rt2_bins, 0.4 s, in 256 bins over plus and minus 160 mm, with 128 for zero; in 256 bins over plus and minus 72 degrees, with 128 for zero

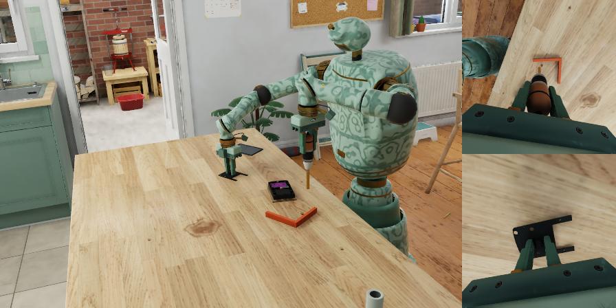R 592 -178 779, -2 4 -100, -45 89 4, 22. L 445 264 1013, 0 -2 -100, 97 25 0, 35. Base. Camera 1096 1550 1566, -26 -89 -37, -95 31 -6

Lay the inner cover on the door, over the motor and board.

0 128 128 129 128 128 128 255 128 128 128 128 128 128 254 128 128 128
